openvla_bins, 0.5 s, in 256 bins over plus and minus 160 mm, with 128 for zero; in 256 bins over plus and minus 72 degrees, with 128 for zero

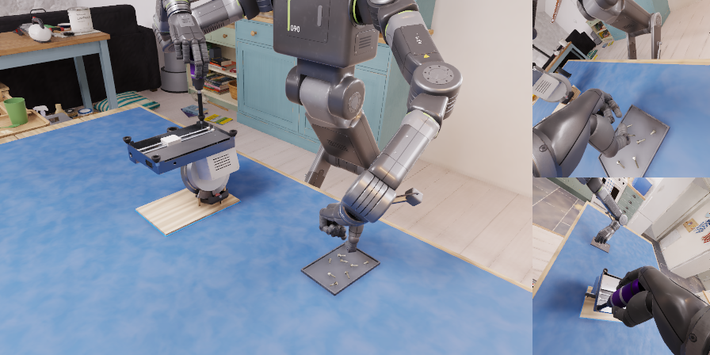R -173 -268 1091, 3 88 48, 42 42 -80, 28, tips 15 28 124, 23 71 125, 5 70 125, -10 43 56, -22 42 51. L 170 146 942, -1 86 52, 21 51 -84, 4, tips 18 -33 106, 18 -61 108, 6 -43 74, -10 -40 66, -21 -39 60. Base. Camera 621, 0 -87 -49

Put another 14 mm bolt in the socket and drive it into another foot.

128 131 130 128 128 128 35 128 128 128 128 128 128 128 128 128 128 128 128 128 128 128 128 128 128 128 128 128 9 128 128 128 128 128 128 128 128 128 128 128 128 128 128 128 128 128 128
